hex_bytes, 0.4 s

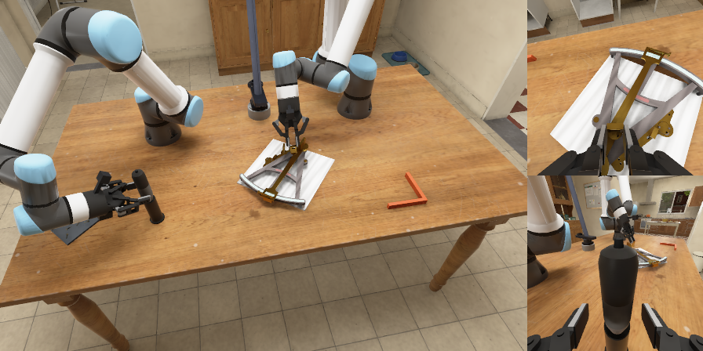R -393 723 637, 71 35 61, 65 0 -76, 68. L 79 755 897, 10 85 -51, -99 10 -3, 21. Camera 1625, -2 72 69, 100 3 0

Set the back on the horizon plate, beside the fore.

8008008008008008003407C3B478206519BD8A5FFF
